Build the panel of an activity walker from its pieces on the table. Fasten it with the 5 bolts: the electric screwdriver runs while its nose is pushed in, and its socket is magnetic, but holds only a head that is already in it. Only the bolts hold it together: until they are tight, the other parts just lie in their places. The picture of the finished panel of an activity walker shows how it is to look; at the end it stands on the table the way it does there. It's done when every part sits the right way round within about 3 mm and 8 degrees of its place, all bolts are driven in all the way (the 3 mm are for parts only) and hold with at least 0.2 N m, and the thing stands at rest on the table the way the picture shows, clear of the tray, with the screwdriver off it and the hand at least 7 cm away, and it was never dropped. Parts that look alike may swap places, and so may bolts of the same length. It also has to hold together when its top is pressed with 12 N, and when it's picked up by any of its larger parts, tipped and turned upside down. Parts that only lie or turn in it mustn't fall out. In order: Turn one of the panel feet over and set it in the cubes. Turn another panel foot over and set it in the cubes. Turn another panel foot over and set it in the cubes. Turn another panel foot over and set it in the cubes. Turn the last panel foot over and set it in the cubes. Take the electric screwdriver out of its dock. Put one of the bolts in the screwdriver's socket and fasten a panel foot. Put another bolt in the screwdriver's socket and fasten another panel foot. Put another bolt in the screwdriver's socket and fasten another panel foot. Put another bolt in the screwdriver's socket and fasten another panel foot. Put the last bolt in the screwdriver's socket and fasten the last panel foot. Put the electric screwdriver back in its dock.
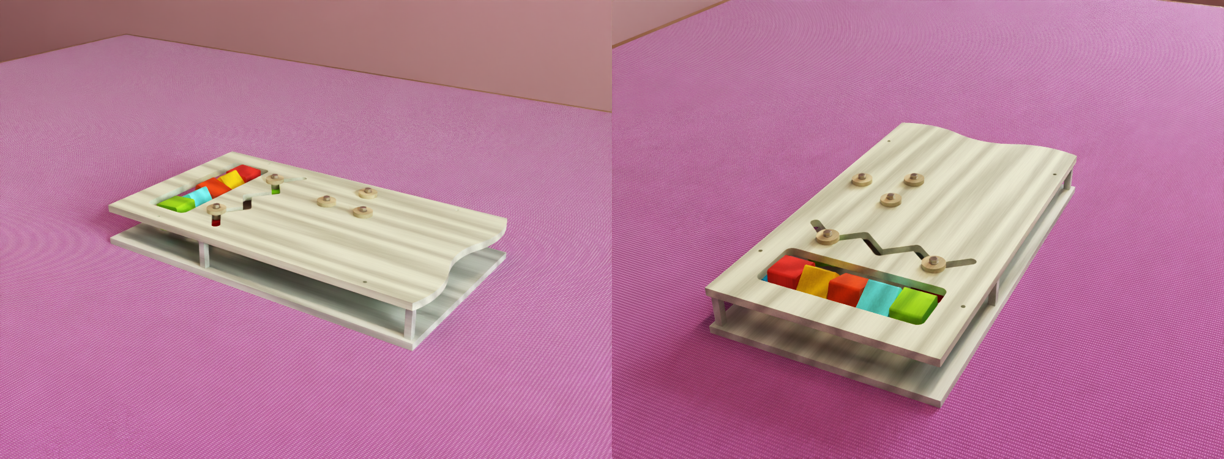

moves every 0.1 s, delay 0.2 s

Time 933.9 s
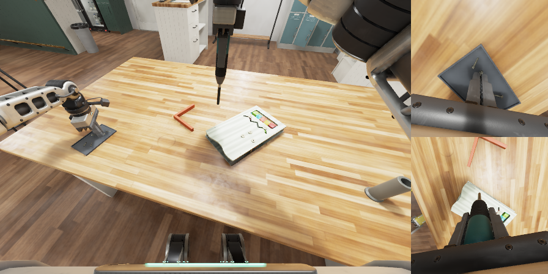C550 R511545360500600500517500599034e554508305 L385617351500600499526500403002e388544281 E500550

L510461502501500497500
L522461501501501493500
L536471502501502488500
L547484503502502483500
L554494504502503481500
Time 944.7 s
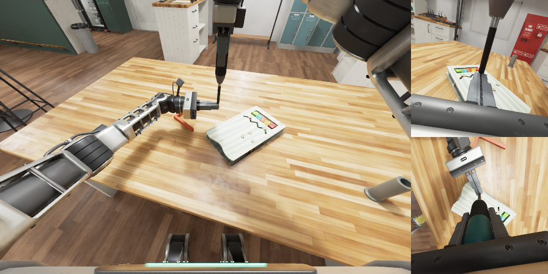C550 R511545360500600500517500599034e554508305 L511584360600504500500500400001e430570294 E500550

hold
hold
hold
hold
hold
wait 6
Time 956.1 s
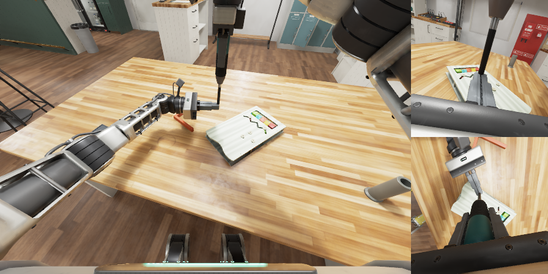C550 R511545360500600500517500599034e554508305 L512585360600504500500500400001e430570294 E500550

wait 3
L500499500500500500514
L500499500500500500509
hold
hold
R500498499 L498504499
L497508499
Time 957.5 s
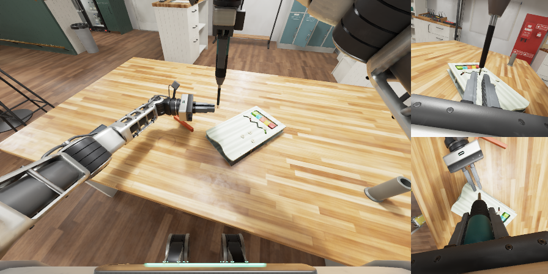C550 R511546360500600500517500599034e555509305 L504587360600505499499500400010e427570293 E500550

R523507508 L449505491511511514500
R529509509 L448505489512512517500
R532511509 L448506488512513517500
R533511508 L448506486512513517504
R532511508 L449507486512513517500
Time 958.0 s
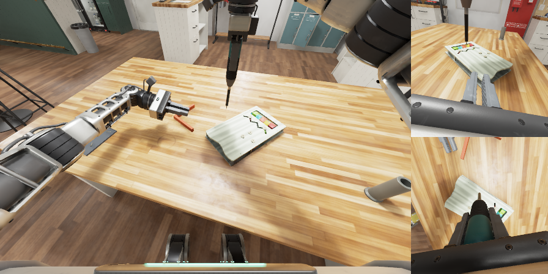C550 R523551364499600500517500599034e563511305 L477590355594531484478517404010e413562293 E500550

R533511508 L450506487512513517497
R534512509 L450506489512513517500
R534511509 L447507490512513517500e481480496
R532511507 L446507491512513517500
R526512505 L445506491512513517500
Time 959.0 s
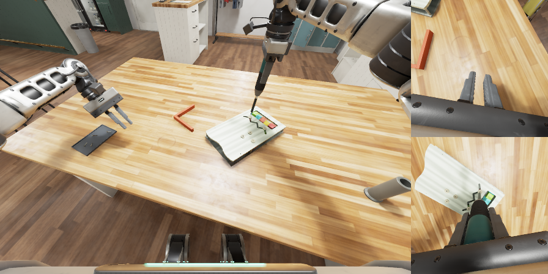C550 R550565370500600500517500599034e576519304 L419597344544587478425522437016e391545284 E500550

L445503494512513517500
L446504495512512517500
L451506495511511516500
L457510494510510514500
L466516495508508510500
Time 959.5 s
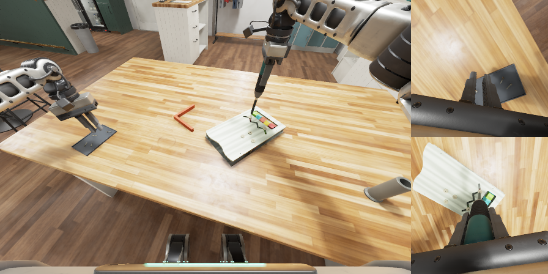C550 R550566370500600500517500598034e576519304 L391600341511599492409507460013e381541273 E500550

L478521497505505506500
L490521499502503503500
L497518499
L500511500
L500505500
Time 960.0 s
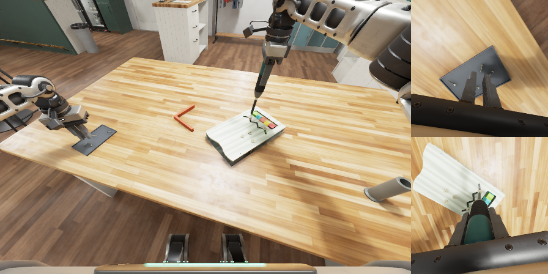C550 R550566370500600500517500598034e576519304 L380609339501600500405500469013e378542268 E500550

hold
hold
hold
hold
hold
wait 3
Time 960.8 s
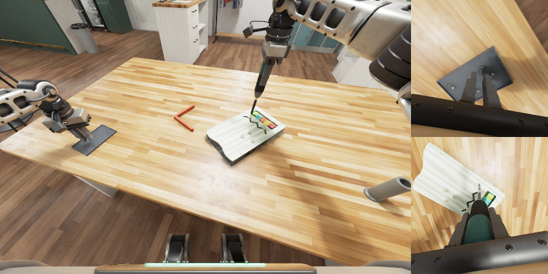C550 R550566370500600500517500598034e576519304 L380611339501600500405500469013e379543268 E500550

hold
hold
hold
hold
hold
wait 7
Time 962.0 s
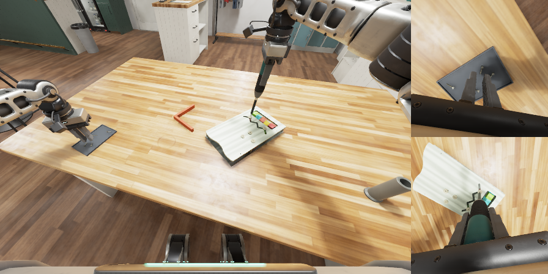C550 R550566370500600500517500598034e576519304 L380611339501600500405500469013e379543268 E500550

hold
hold
hold
hold
hold
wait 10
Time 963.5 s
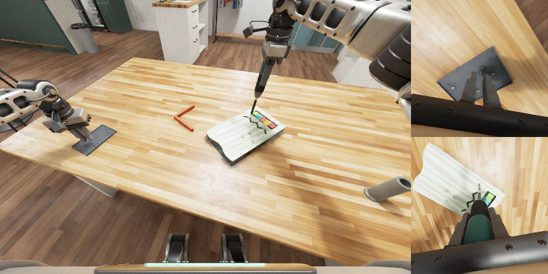C550 R550566370500600500517500598034e576519304 L380611339501600500405500469013e379543268 E500550

hold
hold
hold
hold
hold
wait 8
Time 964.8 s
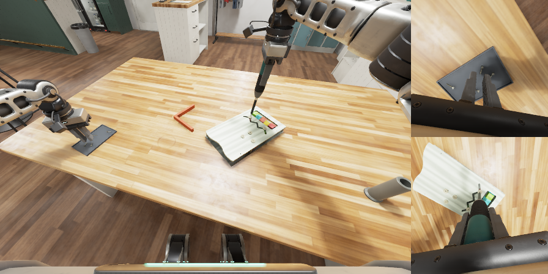C550 R550566370500600500517500598034e576519304 L380611339501600500405500469013e379543268 E500550

hold
hold
hold
hold
hold
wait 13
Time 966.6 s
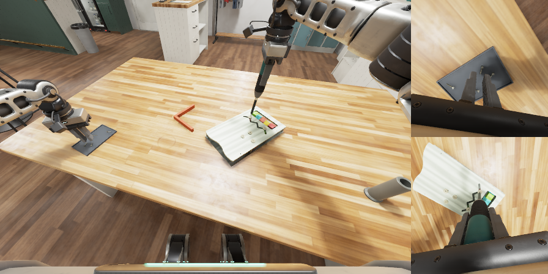C550 R550566370500600500517500598034e576519304 L380611339501600500405500469013e379543268 E500550

hold
hold
hold
hold
hold
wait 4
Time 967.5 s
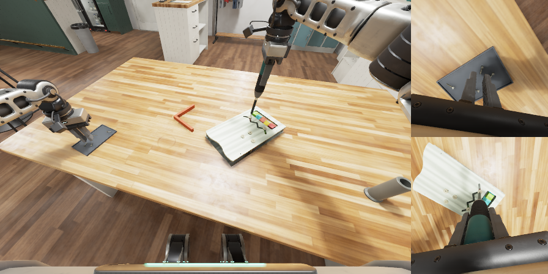C550 R550566370500600500517500598034e576519304 L380611339501600500405500469013e379543268 E500550

hold
hold
hold
hold
hold
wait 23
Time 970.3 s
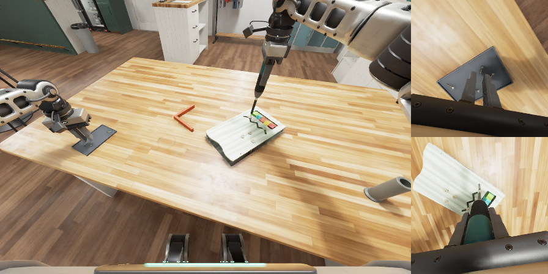C550 R550566370500600500517500598034e576519304 L380611339501600500405500469013e379543268 E500550

hold
hold
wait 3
L500500500500500500503
L500503499
L499508499500500500495
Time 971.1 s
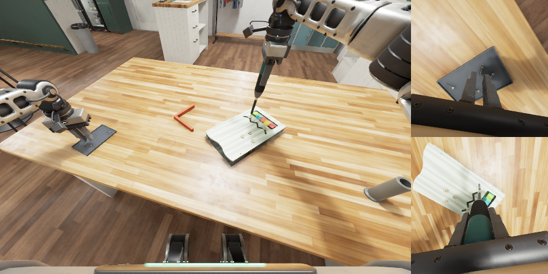C550 R550566370500600500517500598034e576519304 L380611339501600500405500469014e379543268 E500550

L498511499500501500500
L498512500
L499511500
L500509500
L500507500
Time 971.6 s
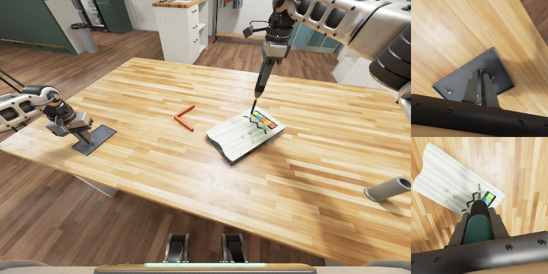C550 R550566370500600500517500598034e576519304 L380616339501600500405501470009e379545269 E500550

L500505500
hold
hold
L500501500500500500491
hold
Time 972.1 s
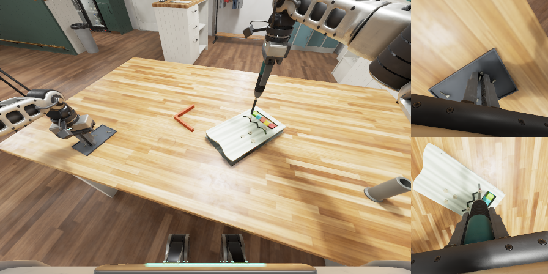C550 R550566370500600500517500598034e576519304 L380618339501600500405500470009e380546269 E500550

hold
hold
hold
hold
hold
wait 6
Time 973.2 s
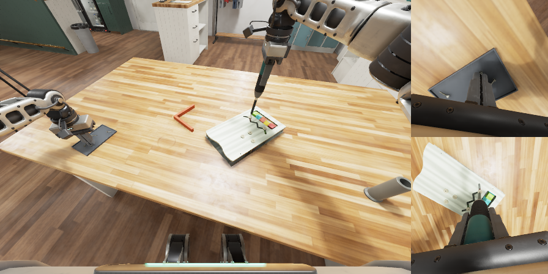C550 R550566370500600500517500598034e576519304 L380618339500600500405500470002e380546269 E500550

hold
hold
hold
hold
hold
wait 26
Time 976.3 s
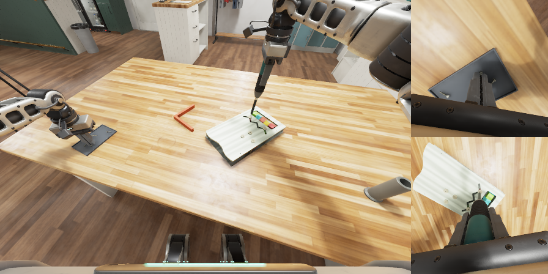C550 R550566370500600500517500598034e576519304 L380618339500600500405500470002e380546269 E500550

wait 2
R500501501
R499504501
R499506501
R500506500
R500506500
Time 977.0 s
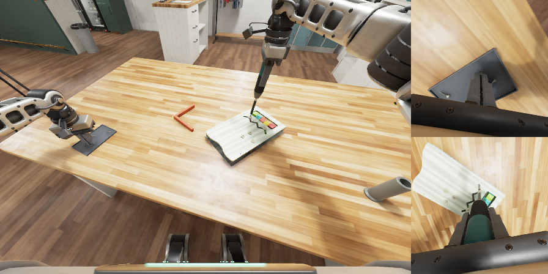C550 R550567371500600500517500598034e576520304 L380618339500600500405500470002e380546269 E500550

R501507500
hold
hold
R500500500
R500503500
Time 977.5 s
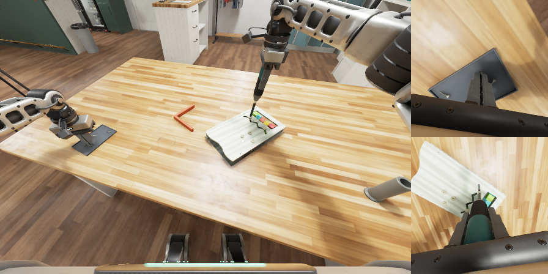C550 R550570371499600500517500598034e576521304 L380618339500600500405500470002e380546269 E500550

R500505500
R500507500
hold
R500506501
hold
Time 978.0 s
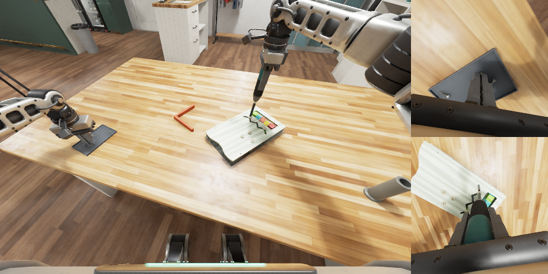C550 R550571371499600500517500598034e577522304 L380618340500600500405500470002e380546270 E500550

R499506500
R499506500
R499506499
R500506499
R501507499
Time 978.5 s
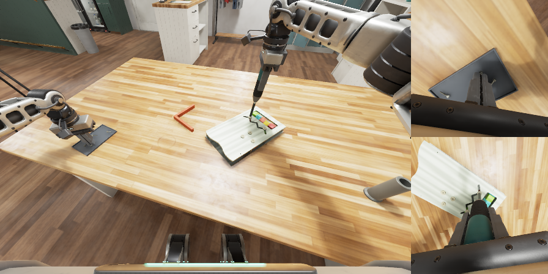C550 R550571371500600500517500598034e577522304 L380618340500600500405500470002e380546270 E500550

hold
R501506500
R501507501
hold
R500507501
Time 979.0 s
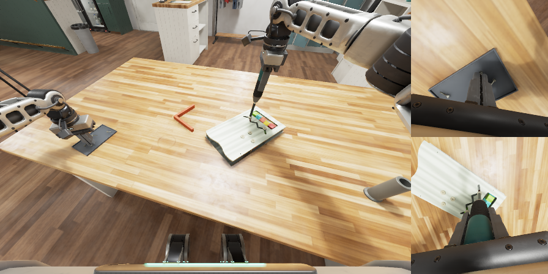C550 R550571371499600500517500599034e577522304 L380618340501600500405500470002e380546270 E500550

R500507500
hold
hold
hold
hold
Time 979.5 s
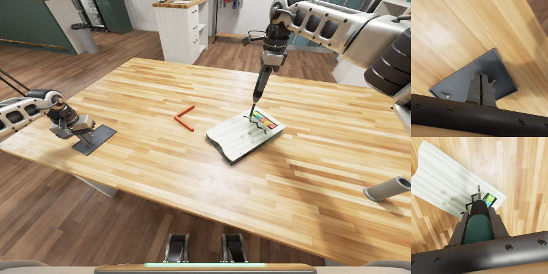C550 R550571371499600500517500598034e577522304 L380618340501600500405500470002e380546270 E500550

hold
hold
R500506500e501510500
hold
hold
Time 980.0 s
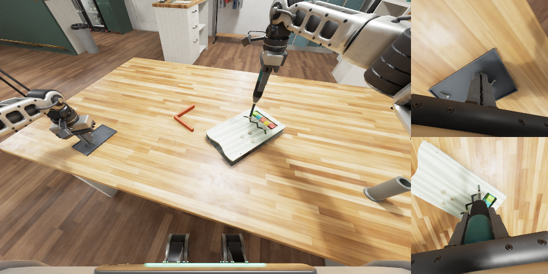C550 R550572371500600500517500599034e577524304 L380618339501600500405501470002e380546270 E500550

hold
R500506500
hold
R500507500
hold
